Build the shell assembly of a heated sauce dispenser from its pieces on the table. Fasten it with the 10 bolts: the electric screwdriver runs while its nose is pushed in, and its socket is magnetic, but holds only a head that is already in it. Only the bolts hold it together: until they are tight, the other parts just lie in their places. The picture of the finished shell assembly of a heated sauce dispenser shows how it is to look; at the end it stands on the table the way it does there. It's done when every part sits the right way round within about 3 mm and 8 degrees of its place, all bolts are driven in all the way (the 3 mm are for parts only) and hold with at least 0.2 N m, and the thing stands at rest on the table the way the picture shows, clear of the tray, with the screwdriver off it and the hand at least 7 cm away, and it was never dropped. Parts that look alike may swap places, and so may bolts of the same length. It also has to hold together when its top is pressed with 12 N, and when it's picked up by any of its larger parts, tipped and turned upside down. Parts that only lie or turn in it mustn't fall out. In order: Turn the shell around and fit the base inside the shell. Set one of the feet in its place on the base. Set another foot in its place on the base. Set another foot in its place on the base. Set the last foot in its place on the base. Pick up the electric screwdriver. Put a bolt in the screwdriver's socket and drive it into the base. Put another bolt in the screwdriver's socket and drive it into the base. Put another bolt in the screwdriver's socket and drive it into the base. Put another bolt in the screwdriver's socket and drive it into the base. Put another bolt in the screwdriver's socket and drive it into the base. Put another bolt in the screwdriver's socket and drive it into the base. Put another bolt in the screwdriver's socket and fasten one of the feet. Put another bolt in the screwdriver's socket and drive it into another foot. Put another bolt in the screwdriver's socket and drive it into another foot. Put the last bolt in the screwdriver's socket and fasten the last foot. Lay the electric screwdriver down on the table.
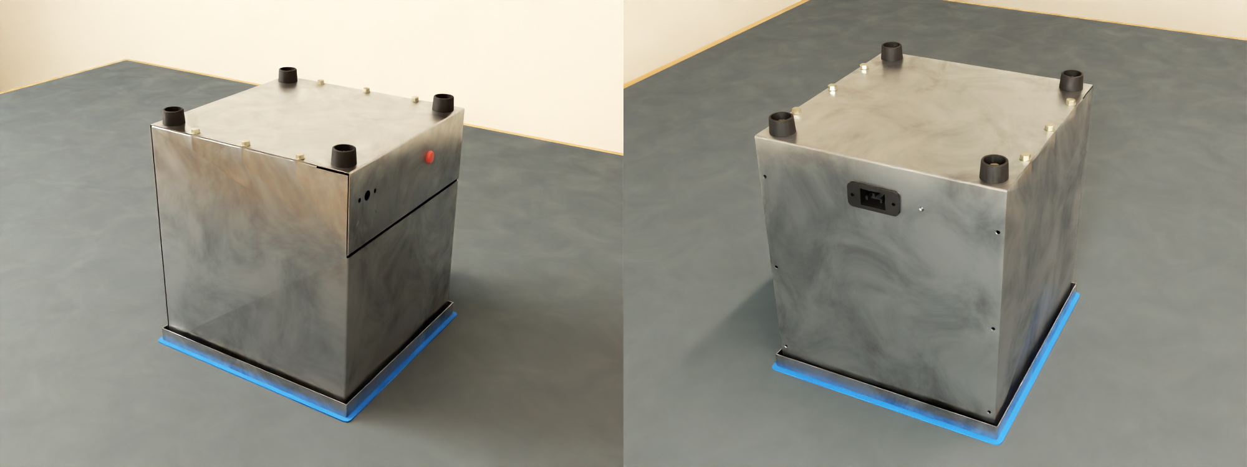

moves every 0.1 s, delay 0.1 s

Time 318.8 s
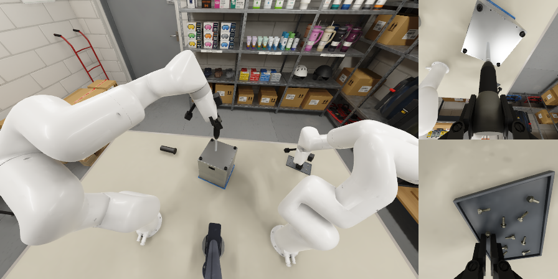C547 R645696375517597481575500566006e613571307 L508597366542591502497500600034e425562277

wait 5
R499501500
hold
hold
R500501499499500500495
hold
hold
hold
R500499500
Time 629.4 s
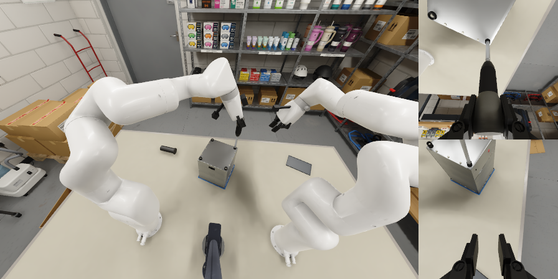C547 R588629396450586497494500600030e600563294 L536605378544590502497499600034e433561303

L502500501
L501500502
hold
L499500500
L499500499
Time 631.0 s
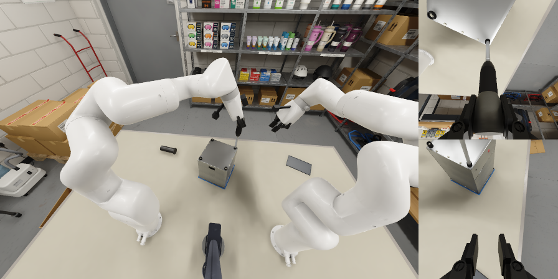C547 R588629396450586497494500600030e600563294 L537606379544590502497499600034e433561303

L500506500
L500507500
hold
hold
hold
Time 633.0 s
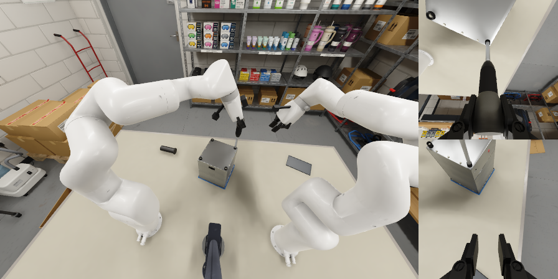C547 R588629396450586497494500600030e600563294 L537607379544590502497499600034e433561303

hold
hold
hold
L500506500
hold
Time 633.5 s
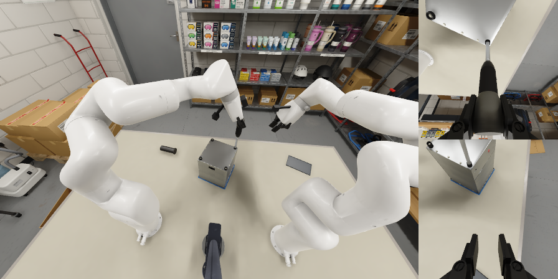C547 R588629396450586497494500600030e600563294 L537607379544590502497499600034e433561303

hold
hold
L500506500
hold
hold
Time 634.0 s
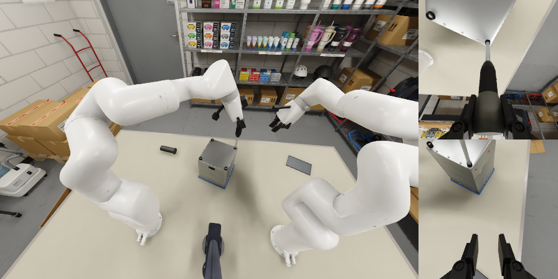C547 R588629396450586497494500600030e600563294 L537607379544590502497499600034e433561303

hold
L500506500
hold
hold
L500506500
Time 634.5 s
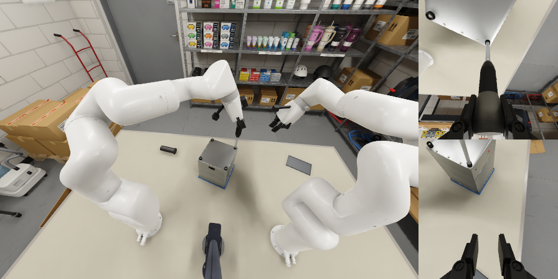C547 R588629396450586497494500600030e600563294 L537607379544590502497499600034e433561303

hold
hold
hold
hold
hold
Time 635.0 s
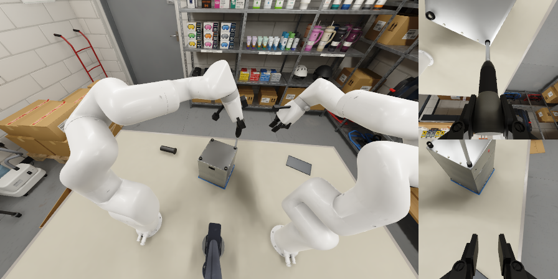C547 R588629396450586497494500600030e600563294 L537607379544590502497499600034e433561303

hold
hold
hold
hold
hold
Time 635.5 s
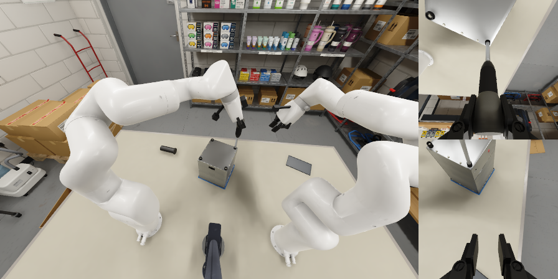C547 R588629396450586497494500600030e600563294 L537607379544590502496499600034e433561303

hold
hold
L500505500
L500504500
L500502500
L500499500
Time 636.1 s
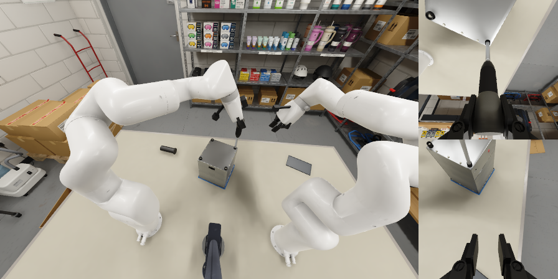C547 R588629396450586497494500600030e600563294 L537607379544590502497499600034e433561303

L500496499
L500492499
L498486494
L496480487
L493483478
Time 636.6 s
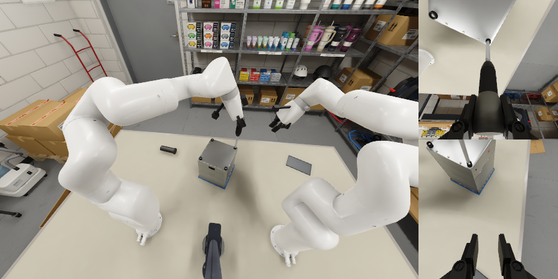C547 R588629396450586497494500600030e600563294 L536603377544590502497499600034e432561302

L491490472
L490495470
L491502472
L492507480
L495506486
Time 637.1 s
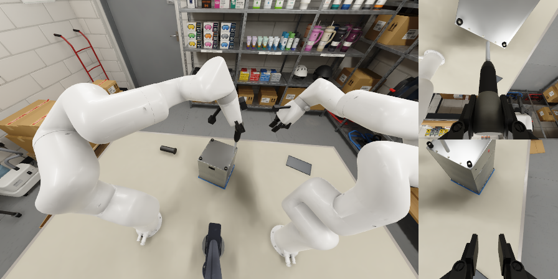C547 R588629396450586497494500600030e600563294 L532601363544590502497499600034e429560289

L497503493
hold
hold
hold
hold
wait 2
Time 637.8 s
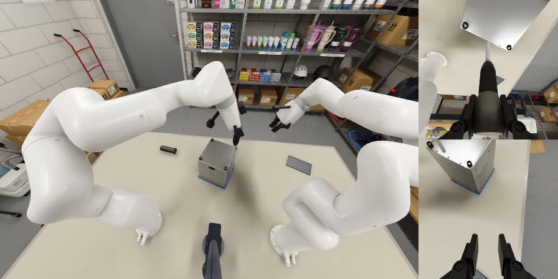C547 R588629396450586497494500600030e600563294 L531602361544590502497499600034e428560285

L500501500
L500504500
L499507500
L499508500
L499506501
L500505501
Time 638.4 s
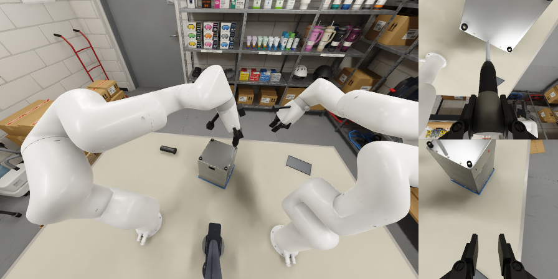C547 R588629396450586497494500600030e600563294 L531605361544590502497499600034e428560284

L500504500
L500504500
L500502500
L500503500
L500504500
L500505500
L500505500
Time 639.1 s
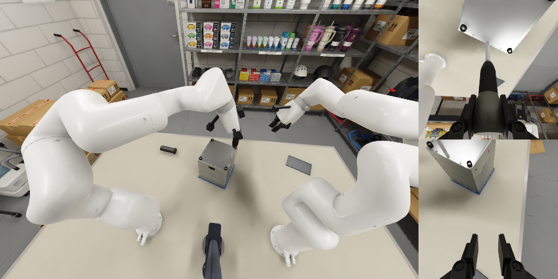C547 R588629396450586497494500600030e600563294 L531607361544590502497499600034e428560285

L499505500
hold
L499504499
L500503499
L501504499
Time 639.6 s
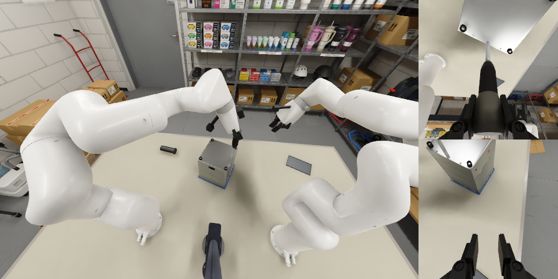C547 R588629396450586497494500600030e600563294 L530608361544590502497499600034e428560284

hold
L501504500
L500504501
hold
L499504501
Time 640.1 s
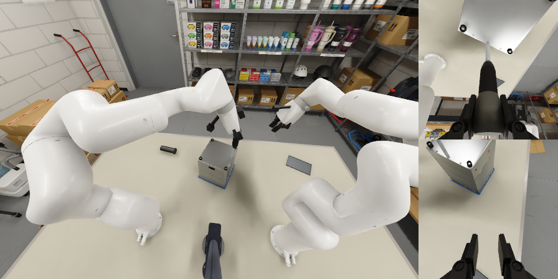C547 R588629396450586497494500600030e600563294 L531608361544590502497499600034e428560285

L499504500
hold
L500505499
hold
L500506499
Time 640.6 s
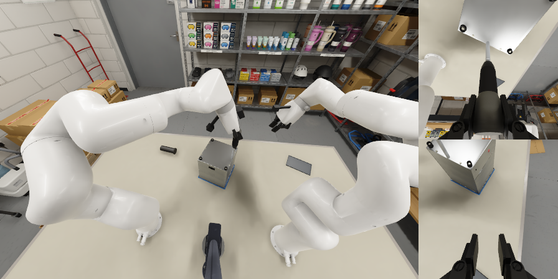C547 R588629396450586497494500600030e600563294 L530608361544590502497499600034e428560284

hold
hold
hold
L500505500
hold
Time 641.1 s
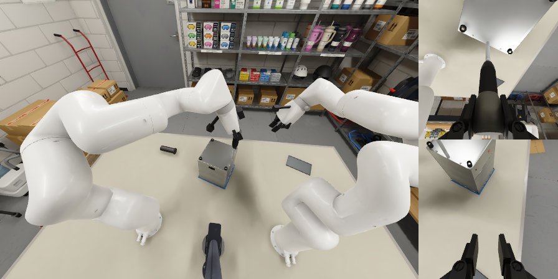C547 R588629396450586497494500600030e600563294 L530608361544590502497499600034e428560284

hold
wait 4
L500504500
L500503500
L500501500
L500499500
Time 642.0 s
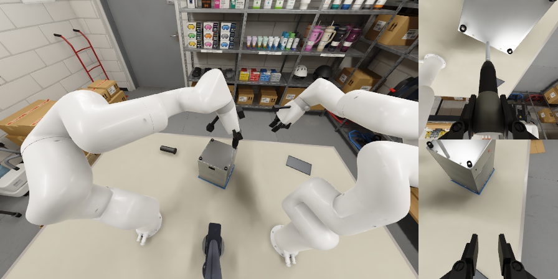C547 R588629396450586497494500600030e600563294 L531608361544590502497499600034e428560284

L499494500
L497488501
L492481504
L485478508
L474485513
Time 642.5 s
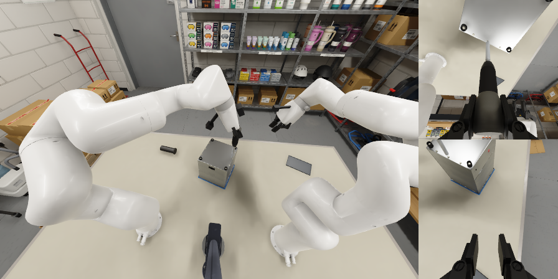C547 R588629396450586497494500600030e600563294 L529604361544590502497499600034e428560284

L467487516
L461492519
L460499519
L459500520
L459501520
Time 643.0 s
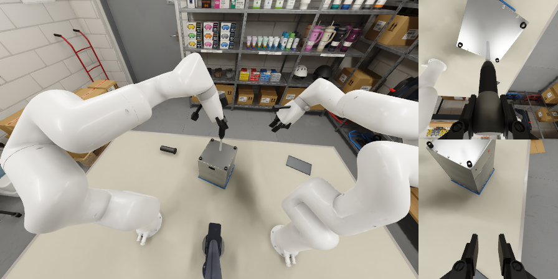C547 R588629396450586497494500600030e600563294 L512599369544590502497499600034e426561281

L464505517
L471506513
L480506509
L489506505
L495504503
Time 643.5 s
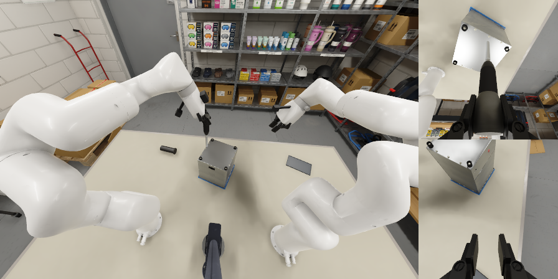C547 R588629396450586497494500600030e600563294 L495601377544590502497500600034e424561280

hold
hold
hold
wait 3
L500502500
L500506500
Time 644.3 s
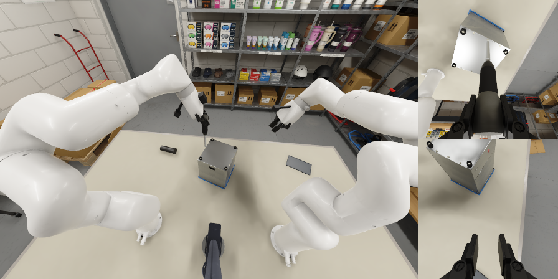C547 R588629396450586497494500600030e600563294 L494603378544590502497499600034e424561280

L500509500
L500508500
L500506500
L500505500
L500503500
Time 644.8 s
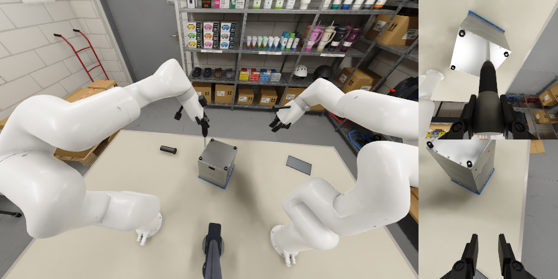C547 R588629396450586497494500600030e600563294 L494607378544590502497500600034e424561279

L500503500
L500505500
hold
L499506500
hold
hold
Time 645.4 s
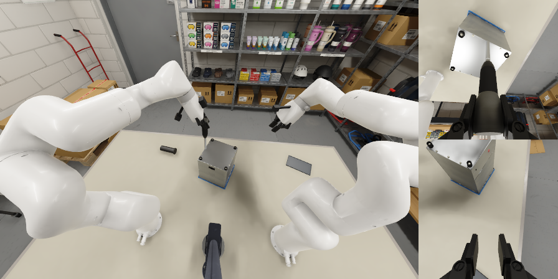C547 R588629396450586497494500600030e600563294 L494608378544590502497499600034e424561279

hold
L501504499
hold
L501504500
hold
